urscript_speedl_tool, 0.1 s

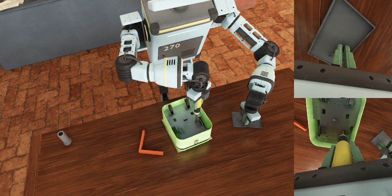R 131 846 637, 0 100 0, 73 0 68, 36. L 408 1087 668, -1 100 0, 24 0 -97, 6. Base. Camera 1862, -10 77 63, 99 13 0

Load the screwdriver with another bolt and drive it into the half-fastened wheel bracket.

speedl(in_tool([0.000, 0.000, 0.000, 0.00, 0.00, 0.00]), a=5) # right
rq_move(196) # right
speedl(in_tool([0.036, 0.000, 0.000, 0.00, 0.00, 0.00]), a=5) # left
rq_move(240) # left
set_base([0.000, 0.000, 0.00])
